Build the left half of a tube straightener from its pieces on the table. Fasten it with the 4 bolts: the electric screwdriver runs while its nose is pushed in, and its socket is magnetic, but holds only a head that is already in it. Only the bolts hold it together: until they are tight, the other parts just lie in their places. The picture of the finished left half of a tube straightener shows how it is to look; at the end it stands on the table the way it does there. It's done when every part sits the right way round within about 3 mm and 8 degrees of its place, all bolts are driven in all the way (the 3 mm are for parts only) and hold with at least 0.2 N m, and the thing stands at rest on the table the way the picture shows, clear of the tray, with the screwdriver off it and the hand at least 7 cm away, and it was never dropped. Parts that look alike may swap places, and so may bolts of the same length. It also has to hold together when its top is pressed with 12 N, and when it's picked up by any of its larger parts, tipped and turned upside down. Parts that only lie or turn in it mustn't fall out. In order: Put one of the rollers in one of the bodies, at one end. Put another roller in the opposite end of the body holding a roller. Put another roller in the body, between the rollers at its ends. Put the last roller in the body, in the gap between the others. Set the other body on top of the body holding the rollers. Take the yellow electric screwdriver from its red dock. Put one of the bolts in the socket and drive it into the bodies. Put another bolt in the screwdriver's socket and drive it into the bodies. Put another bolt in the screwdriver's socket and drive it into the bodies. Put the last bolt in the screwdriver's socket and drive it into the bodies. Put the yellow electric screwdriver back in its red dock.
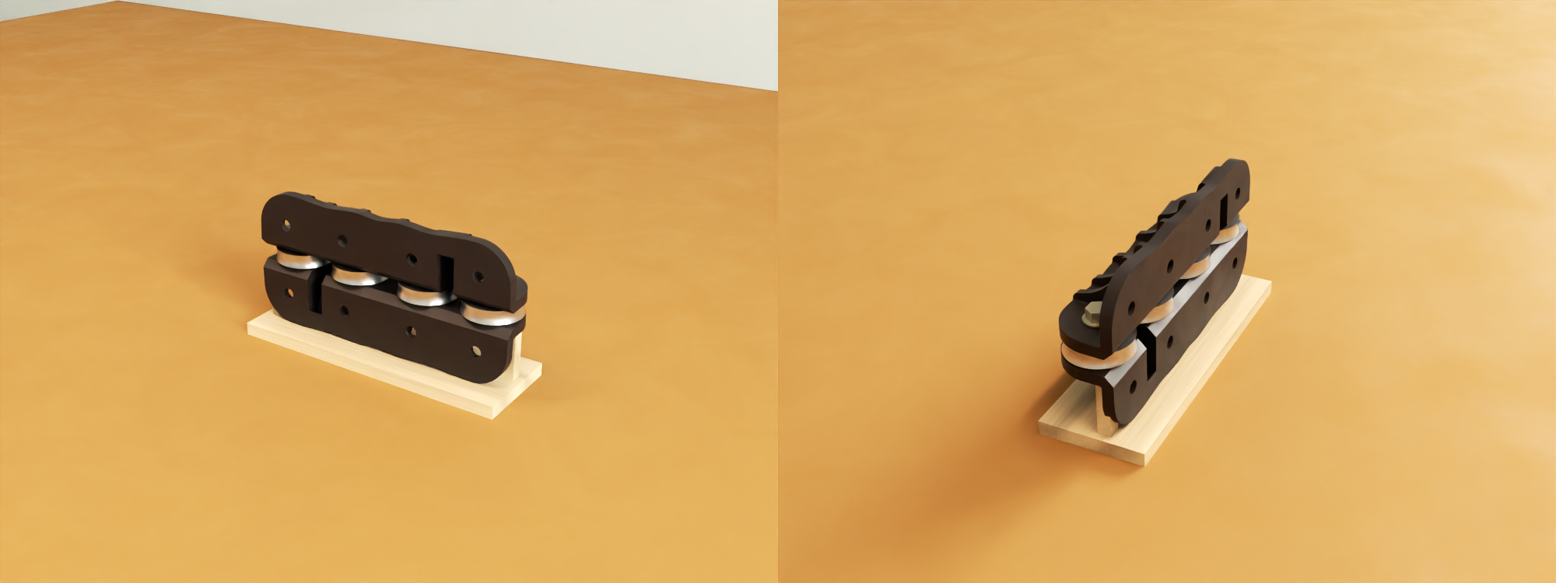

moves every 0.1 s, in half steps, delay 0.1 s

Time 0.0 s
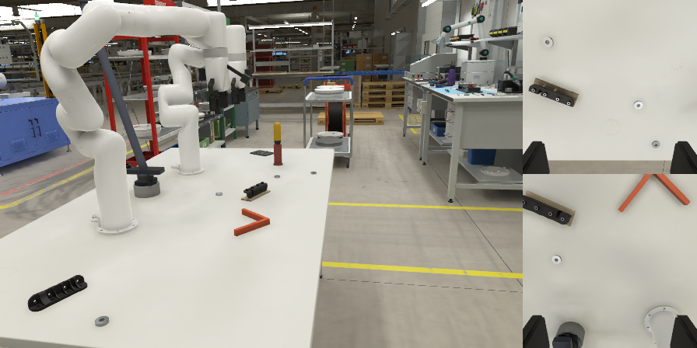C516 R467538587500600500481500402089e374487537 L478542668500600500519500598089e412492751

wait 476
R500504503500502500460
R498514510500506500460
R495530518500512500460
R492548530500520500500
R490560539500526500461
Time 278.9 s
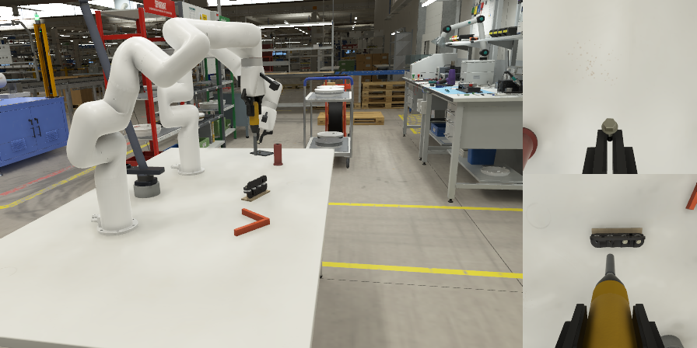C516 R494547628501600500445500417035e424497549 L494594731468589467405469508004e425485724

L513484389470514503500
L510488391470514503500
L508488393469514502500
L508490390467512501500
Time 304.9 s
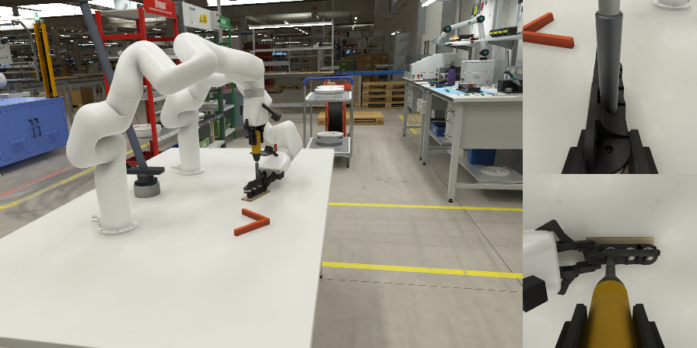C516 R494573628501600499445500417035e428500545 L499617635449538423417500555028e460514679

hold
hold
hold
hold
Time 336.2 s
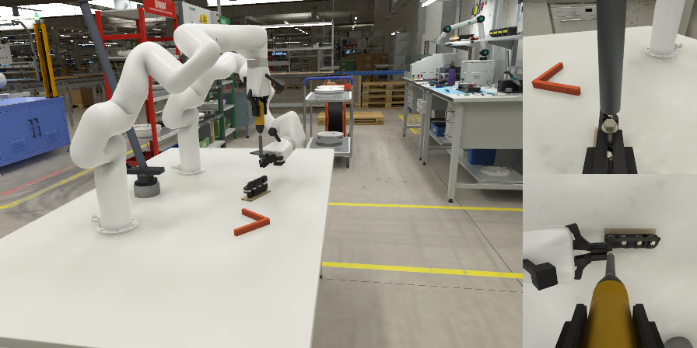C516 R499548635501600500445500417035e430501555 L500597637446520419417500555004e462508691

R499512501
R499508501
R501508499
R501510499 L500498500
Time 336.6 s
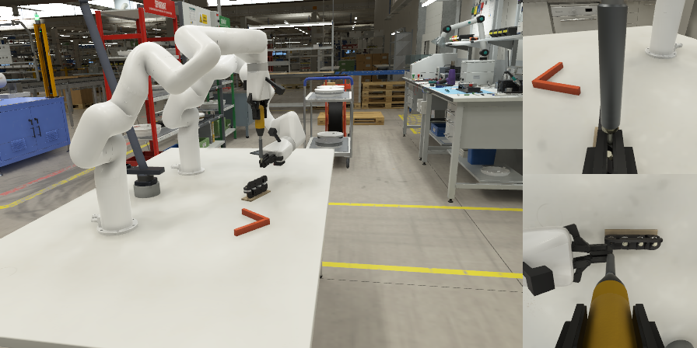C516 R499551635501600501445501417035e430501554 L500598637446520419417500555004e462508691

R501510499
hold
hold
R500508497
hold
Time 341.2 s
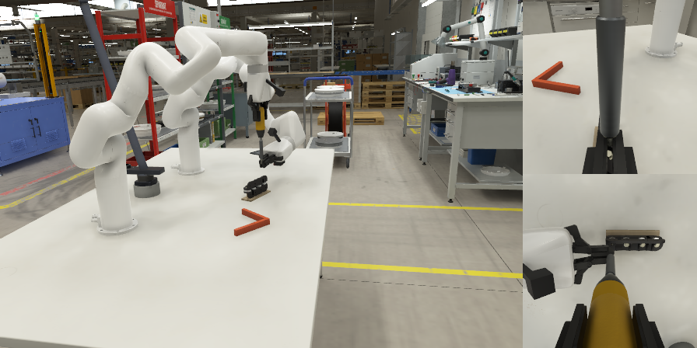C516 R499552635501600501445502417035e430501553 L500598637446521419417500555004e461508691

R500502497
R499498499
R499494501
L501504504500500500500
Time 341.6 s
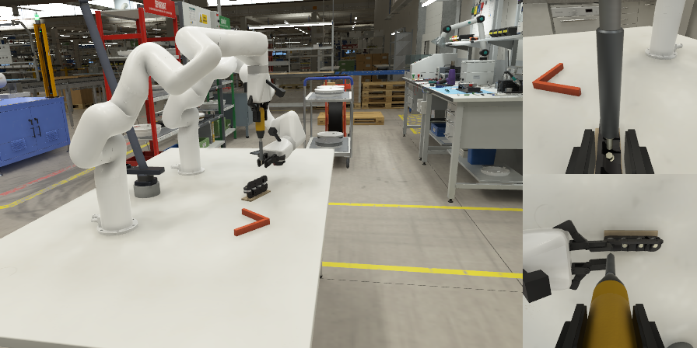C516 R499553634501600500445501417035e430501553 L500597637446520418417500555028e461508691

L505508511503500497500
R501500499 L508516514506500494500e500504492
R501510499 L503534503513500490500
R501522499 L489550488520502486500
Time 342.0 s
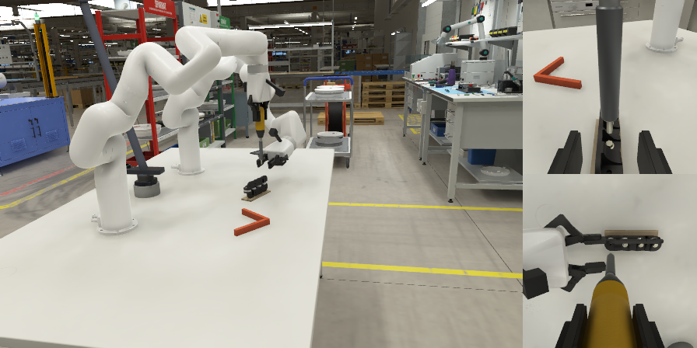C516 R499553635501600500445501417035e430501553 L501600639447524419417501555044e462508690

R500530500 L488552484519500488500
R499532501e497498494 L492548488514500492500
R499534501 L493546493509500495500
R500532500 L492540491504500496500
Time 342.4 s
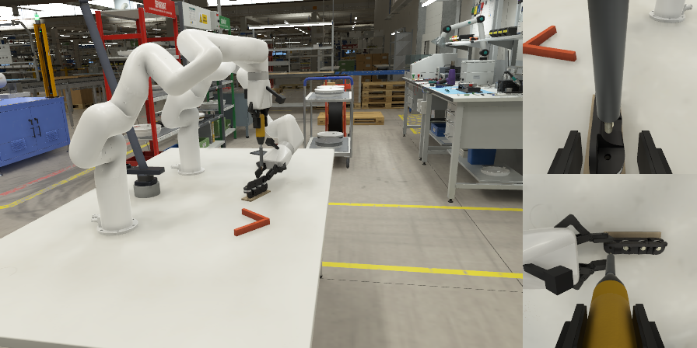C516 R499560635501600500445501417035e431502552 L499610636448537423417500556044e460509687

R500530497 L494534494
R500520497 L496522496
R499508501 L500512497
hold
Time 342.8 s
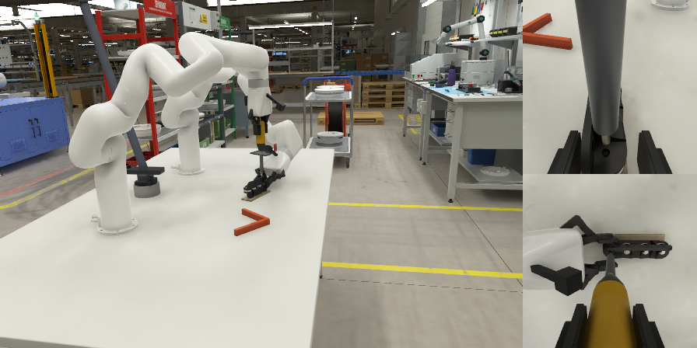C516 R499565634501600500445501417035e431502551 L498617635449539423417500556044e461511684

hold
L500498500500500500460
L500500500500500500460
L500500500500500500460
L500500500500500500460
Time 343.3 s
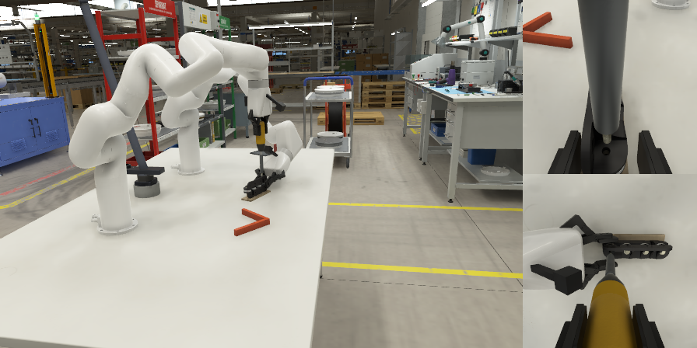C516 R499566634501600500445501417035e432502551 L498617635449539423417500556041e461512684

hold
hold
hold
hold
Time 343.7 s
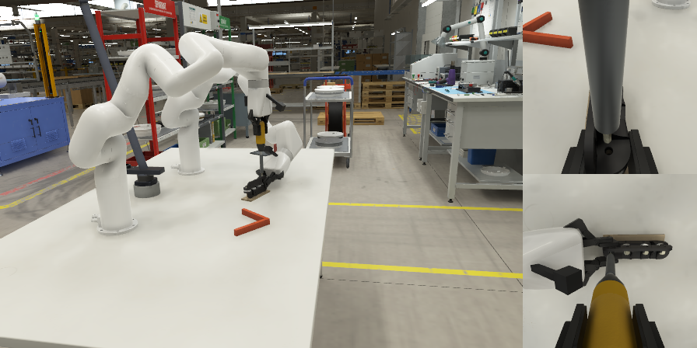C516 R499566634501600500445501417035e432502551 L498617635449539423417500556028e461512684

hold
hold
hold
hold
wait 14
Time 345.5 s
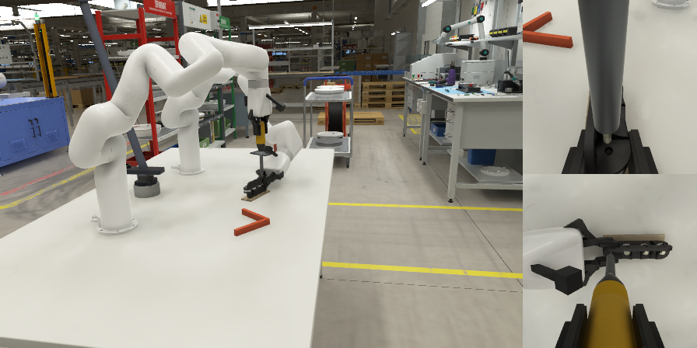C516 R499566634501600500445501417035e432502551 L498617635449539423417500556028e461512684

hold
hold
hold
hold
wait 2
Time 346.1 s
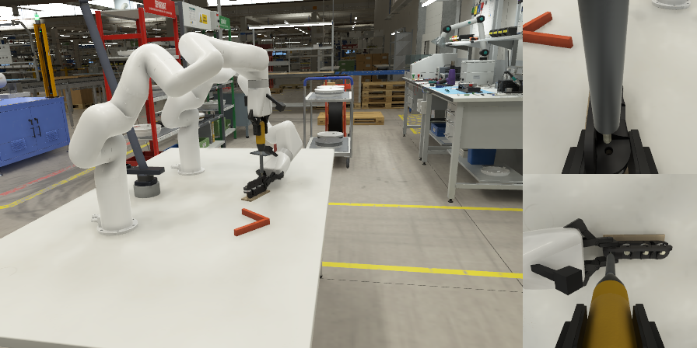C516 R499566634501600500445501417035e432502551 L498617635449539423417500556028e461512684

hold
hold
hold
hold
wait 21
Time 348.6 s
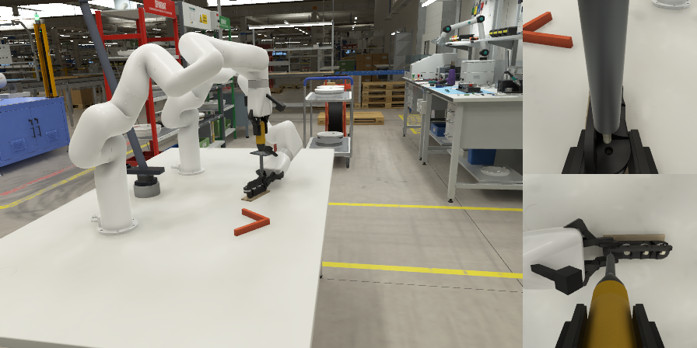C516 R499566634501600500445501417035e432502551 L498617635449539423417500556028e461512684

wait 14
R500500500
R499504501
R499506501
R500508500
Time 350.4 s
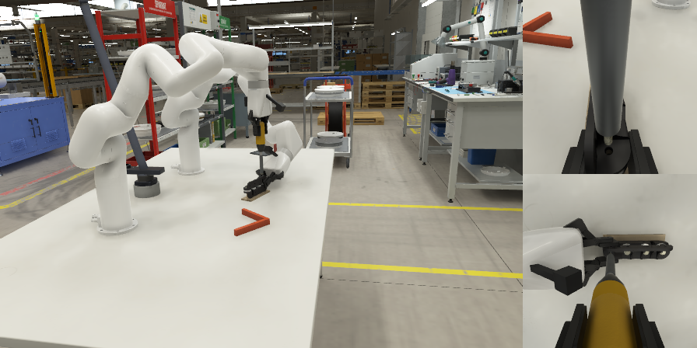C516 R498566635501600500445501417035e432502551 L498617635449539423417500556028e461512684

R500506500
R500508500
R500506500
R500506500
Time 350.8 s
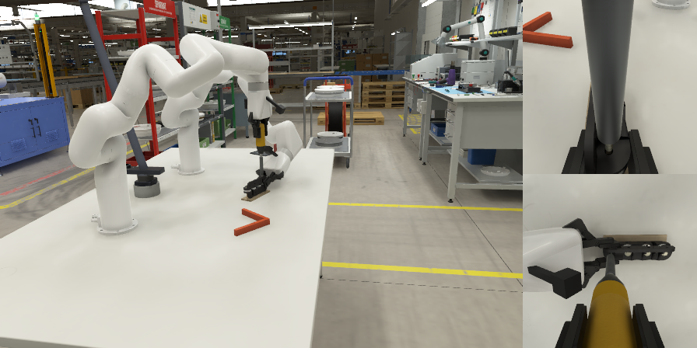C516 R499568635501600500445501417035e432503550 L498617635449539423417500556028e461512684

R500502500
R500500500
R500500500
R500500500
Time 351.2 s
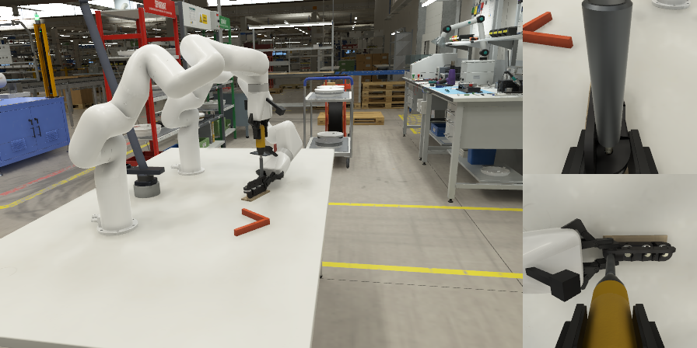C516 R498569635501600500445501417035e432503550 L498617635449539423417500556028e461512684

R500502500
hold
R501502501
R501502501
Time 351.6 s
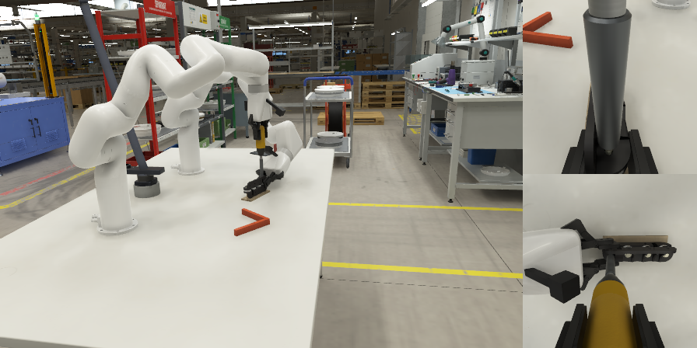C516 R499570635501600500445501417035e432503550 L498617635449539423417500556028e461512684

R500504500
R500504500
R500504500
hold
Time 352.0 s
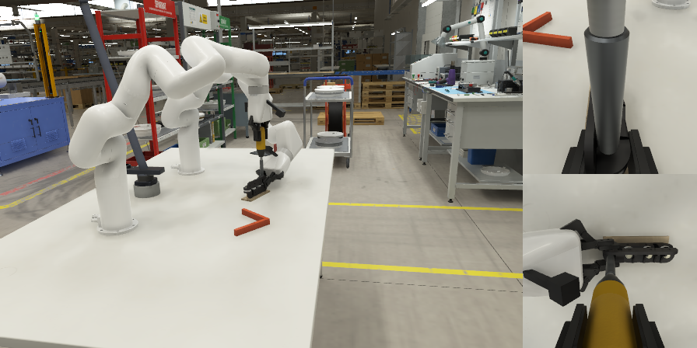C516 R499571635501600500445501417035e433503550 L498617635449539423417500556028e461512684

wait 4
R500500500 L500502500
R500506500 L500504500
R500510500 L500506500
R500512500 L501508501
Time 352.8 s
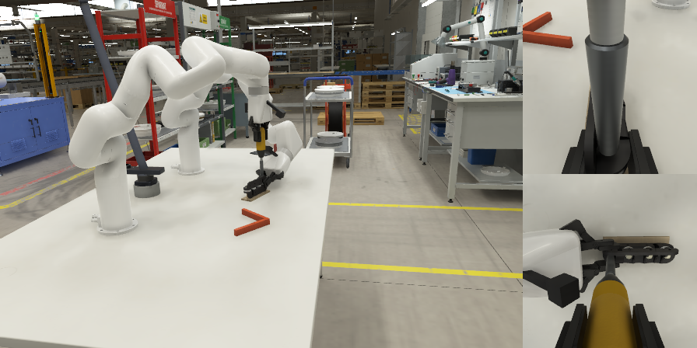C516 R499572635501600500445501417035e433504550 L498617635449539423417500556028e461512684

R501514499501500499500 L501510501
R501514499 L501512501
R501514499 L501512501501500499500
R500514500
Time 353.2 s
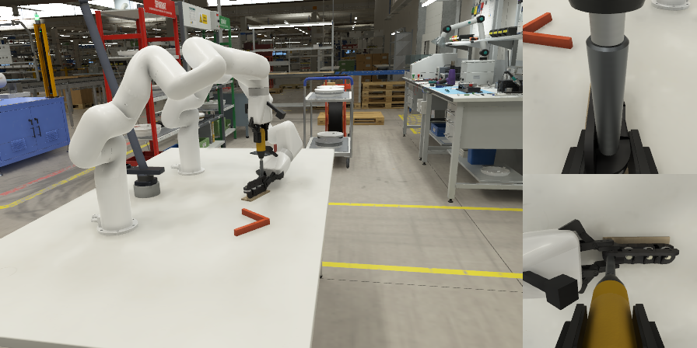C516 R499573635500600500445500417035e433504550 L498617635448538423417500556028e462512684

hold
hold
hold
R500514500
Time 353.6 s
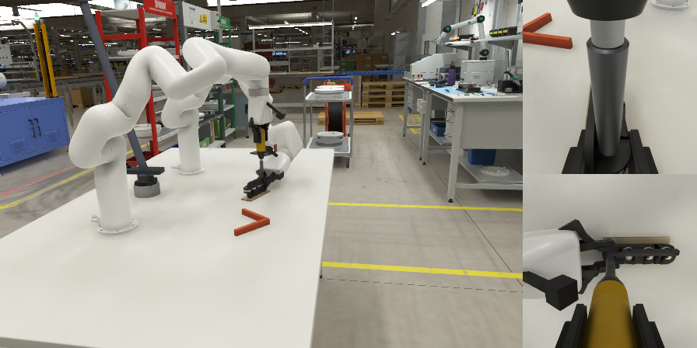C516 R499573635501600500445500417035e433504550 L498617635448538423417500556028e462512684

hold
hold
hold
hold
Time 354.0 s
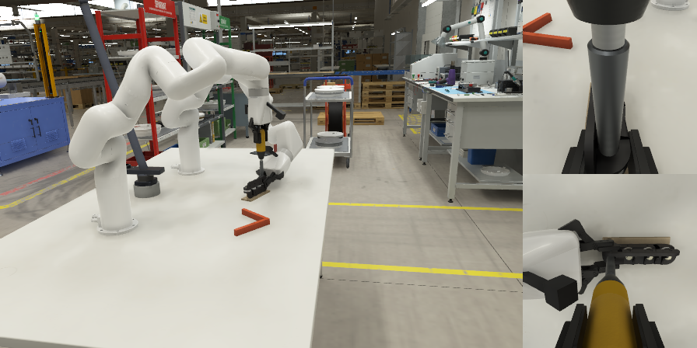C516 R499573635501600500445500417035e433504550 L498617635448538423417500556028e462512684

hold
hold
R499514499
hold
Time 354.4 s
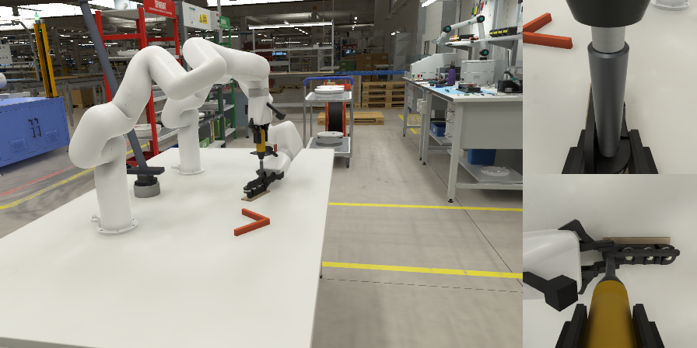C516 R499573635501600500445500417035e433504550 L498617635448538423417500556028e462512684

hold
hold
hold
hold
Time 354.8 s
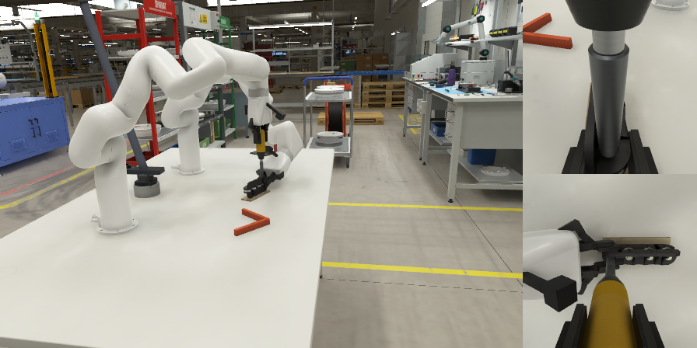C516 R499574635501600500445500417035e433504550 L498617635448538423417500556028e462512684

R500514497
hold
hold
R500514500
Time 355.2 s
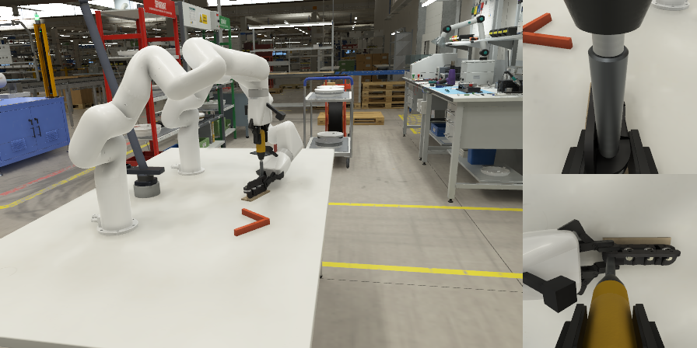C516 R499574635501600500445501417035e433504550 L498617635448538423417500556028e462512684

hold
R500514500
hold
hold
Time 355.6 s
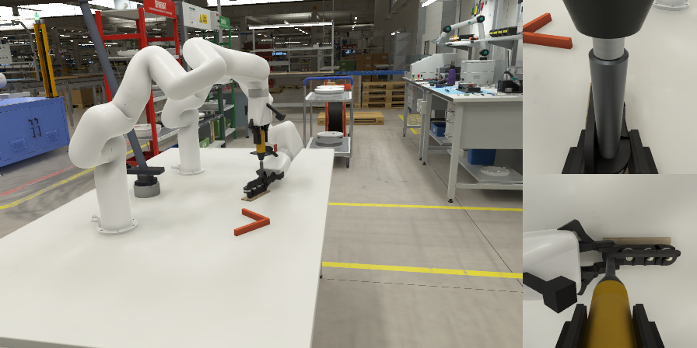C516 R499574635501600500445500417035e433504550 L498617635448538423417501556028e462512684

hold
R500514500
hold
hold
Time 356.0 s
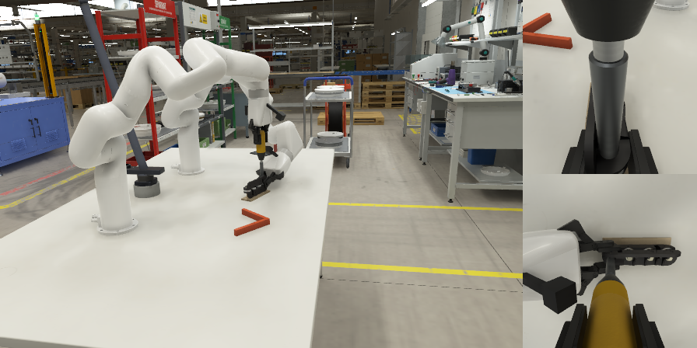C516 R499574635501600500445500417035e434504550 L498617635448538423417501556028e462512684

hold
hold
hold
hold
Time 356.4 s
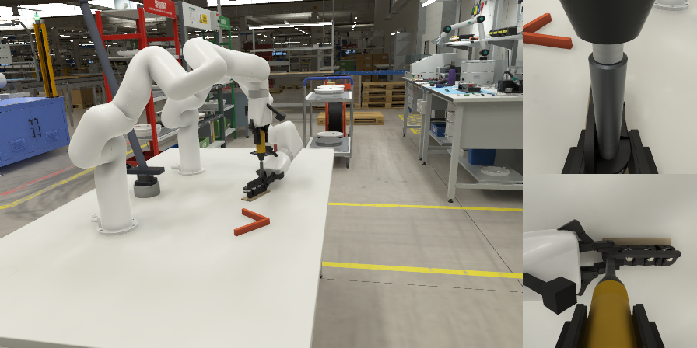C516 R499574635501600500445500416035e434504550 L498617635448538423417501556028e462512684

hold
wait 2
R499508499
R499504499
R500498500
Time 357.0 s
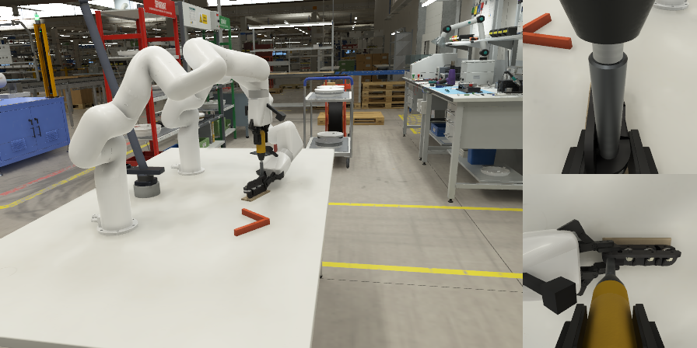C516 R499574635501600500445500417035e434504550 L498617635448538424417501556028e462512684

R499492501
R499488501
R499482501
R500476500
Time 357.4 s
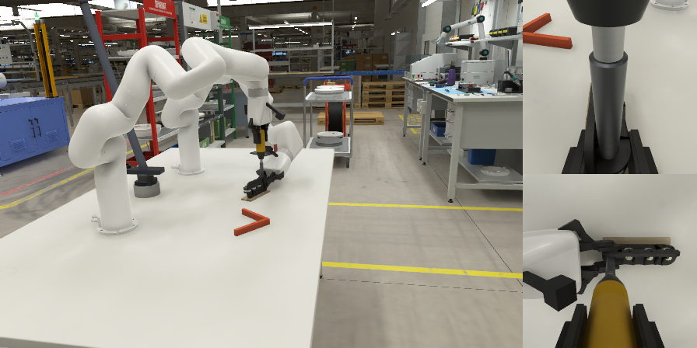C516 R498573635502600500445501417035e433504549 L498617635448538424417501556028e462512684

R500480500
R502490496
hold
R500496500
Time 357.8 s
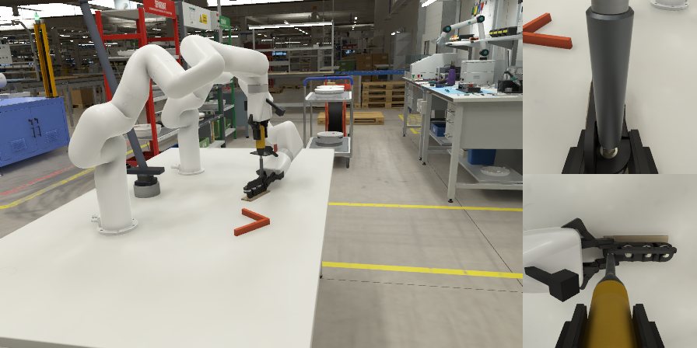C516 R498570635501600501445501417035e432503550 L498617635448538424417501556028e462512684

hold
hold
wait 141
R500496500 L499512501503498500516
R500482500 L499506501
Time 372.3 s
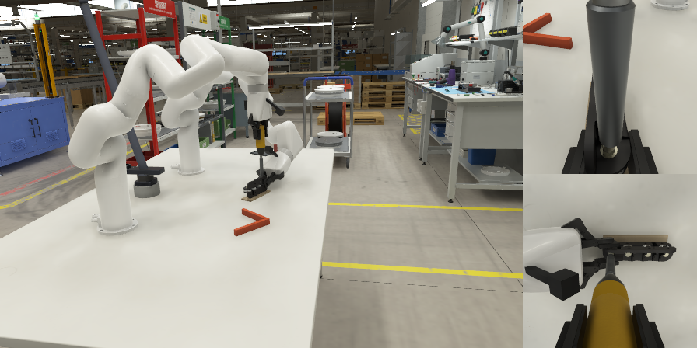C516 R498569635501600501445501417035e432503550 L499617635448538423417501556028e462512684

R499466501500498500500e490490510 L500500500
R490446504500488500500 L503490497500500497500
R477442508499476501500 L501494501
R463462508499460499500 L503488509
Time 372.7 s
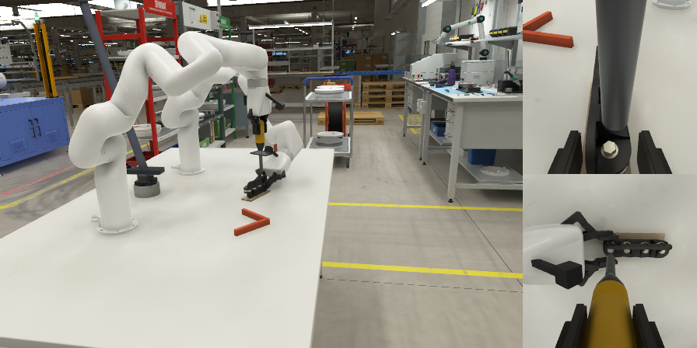C516 R497563635501600501448501415035e431502551 L499617635449539424417500556044e461512684

R445496508497446500500 L511476517
R438512510499438501500 L520460530e494484514
R437510513501436501500 L527444537
R440514513500438500500 L530428538
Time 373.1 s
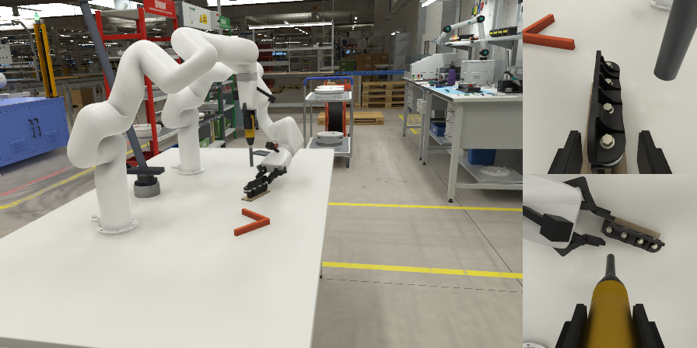C516 R487560637501600500482500402035e428500548 L501612639449539424417500556044e460509686

R442514514499438501500 L523422542
R446510521499438501500 L506420544496502504500
R453512526499438501500 L485422548493506507510
R455512540499438501500 L465436559488508511500e487480527
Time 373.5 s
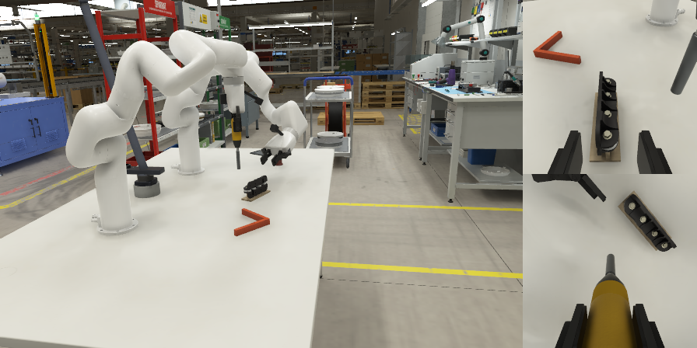C516 R475563640501600500529500404035e429501543 L505596647448538423417500556044e457503693

R462512547500442500500 L453446564483510514500
R473510547500452500500 L443456568481510515500
R488510542500462500500 L444452569481510515500
R493504534501474501500 L440460565481510515500
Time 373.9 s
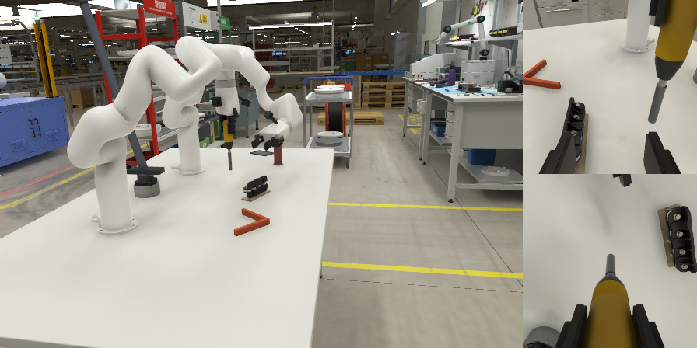C516 R467566649500600500566500425035e434505548 L496583660442526423420500560054e454499700

R498502521500484500500 L441466554483508514500
R500498511 L443478524486506511500
L449486496491504508500
L461496482496504504500
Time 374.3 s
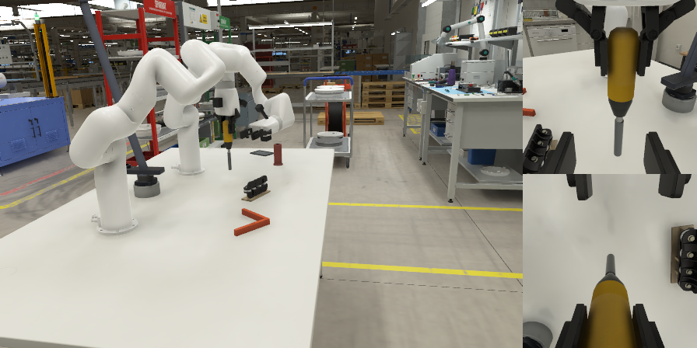C516 R466567654500600500576500435035e436506552 L483576671437511424423500564054e452496705

L476498484
L488500490
L496500496
hold
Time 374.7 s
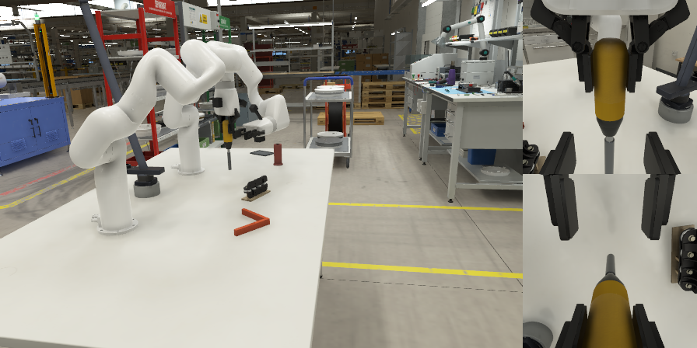C516 R466567654500600500576500434035e436506552 L477575668435509424424500565054e449494706

hold
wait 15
L497502494
L489502486
L479504475
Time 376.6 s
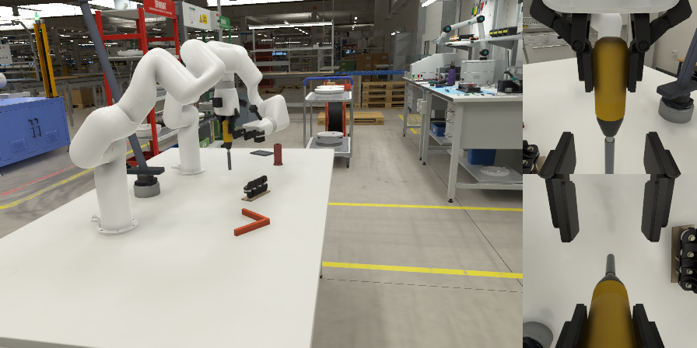C516 R466567654500600500575500434035e436506552 L477576667435509424424500565054e449494705

L473506468
L470504465
L473502468
L475502468
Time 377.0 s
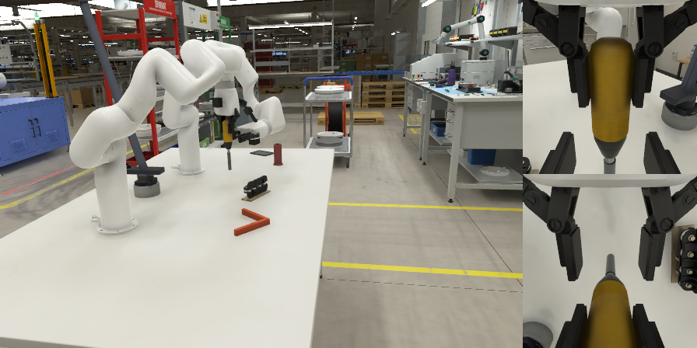C516 R466567654500600500575500434035e436506552 L471576660435509425424500565054e445492705

L474504470
L478504474
L481502480
L488500487
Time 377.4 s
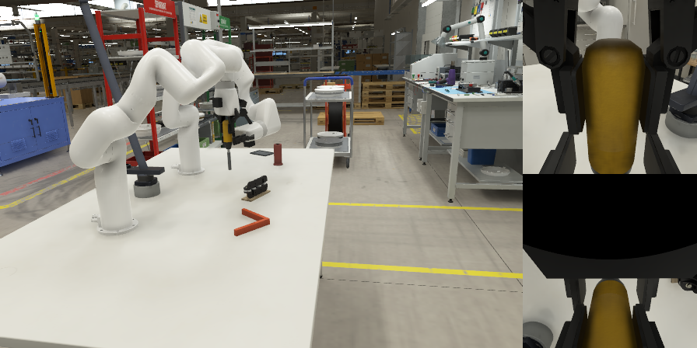C516 R466567654500600500575500434035e436506552 L466577654435509425424500565054e442491706

hold
hold
hold
L503500500500500500460
L501500499500500500460
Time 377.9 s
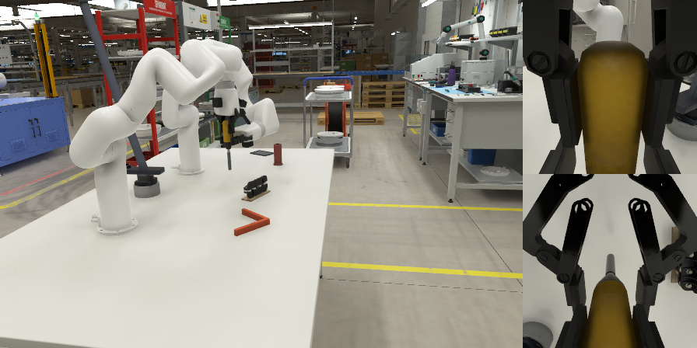C516 R466567654500600500575500434035e436506552 L465577653435509425424500565054e440490706

L500500500500500500460
L499500501500500500460
L500500500500500500462
R499498501
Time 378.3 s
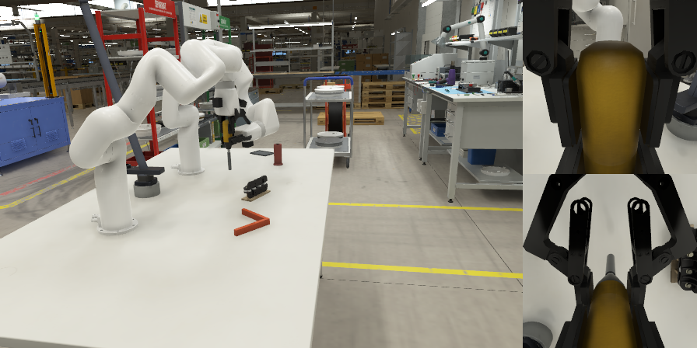C516 R466567654500600500575500434035e436506552 L465577653435509425424500565035e441490706

hold
hold
hold
hold
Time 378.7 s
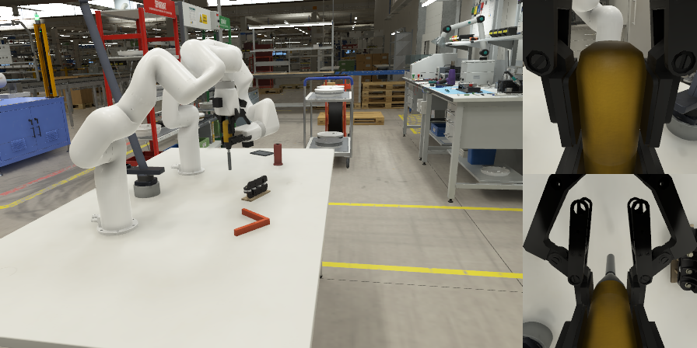C516 R466567654500600500575500434035e436506552 L465577653435509425424500565035e441490706

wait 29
R499498501501498501519
hold
hold
L500498500
hold
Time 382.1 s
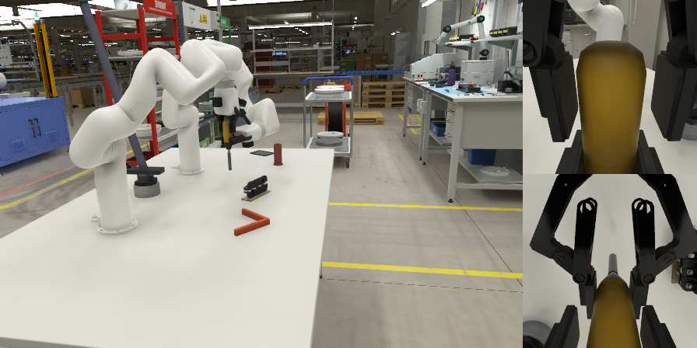C516 R466566655500600500576500435053e436506552 L465578653435509425424500565035e441490706

hold
hold
R500490500
R500472500
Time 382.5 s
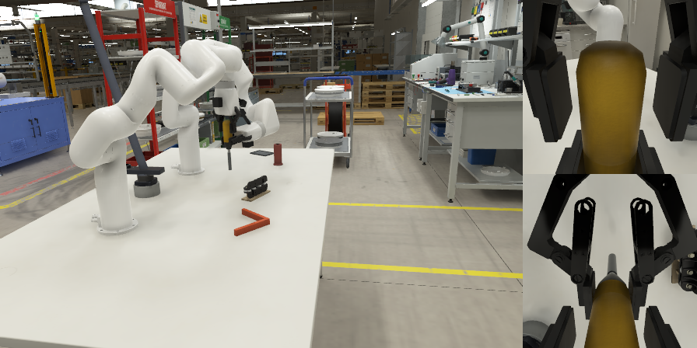C516 R466566654500600500576500435054e436506552 L465577653435509425424500565035e441490706

R500446500
R502432496500502500500
R506444472500514500500
R513470438499528499500
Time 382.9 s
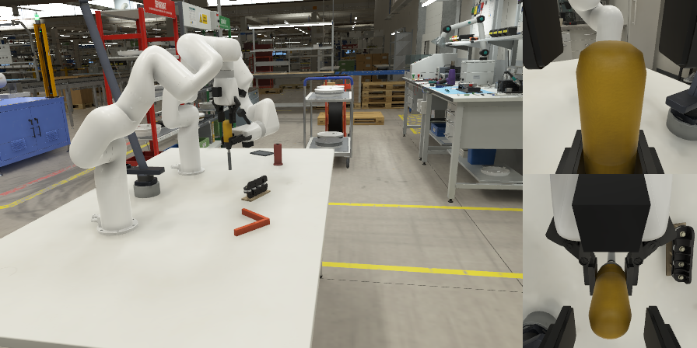C516 R466555654500600501575501434054e434504553 L465577653435509425424500565035e441490706

R518502414500538500500 L505496511500498500500
R514520407500540500500 L513492526e499500501
R514532404499542501500 L526486545501494499500
R514534401499542501500 L534482559501494499500
